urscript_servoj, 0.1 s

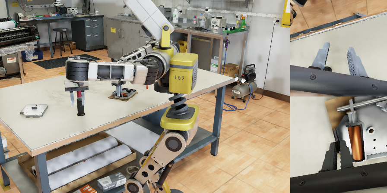R joints 81 61 -102 106 -100 72 52, 408 -284 41, 0 0 -100, -9 -100 0, 8. L joints 103 48 -107 110 96 -81 1, 420 197 164, 0 0 -100, 85 52 0, 38. Torso joints 379. Base. Camera -325 1361 730, 30 -88 -37, -95 -32 1
servoj([1.4063, 1.0587, -1.7793, 1.8472, -1.7455, 1.2547, 0.9113]) # right
rq_move(235) # right
servoj([1.8047, 0.8435, -1.8631, 1.9139, 1.6773, -1.4137, 0.0200]) # left
rq_move(167) # left
set_torso([0.379])
set_base([0.000, 0.000, 0.0000])

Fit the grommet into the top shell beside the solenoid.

servoj([1.3988, 1.0553, -1.7817, 1.8424, -1.7512, 1.2472, 0.9122]) # right
rq_move(255) # right
set_base([0.000, 0.000, -0.0005])
